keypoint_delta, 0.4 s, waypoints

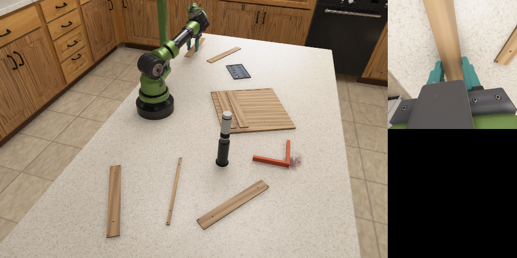R 0 723 1553, 0 100 0, 94 0 -34, 37. Camera 772, 1 66 75, 100 -1 0

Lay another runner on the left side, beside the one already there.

R562472359501501492496501507
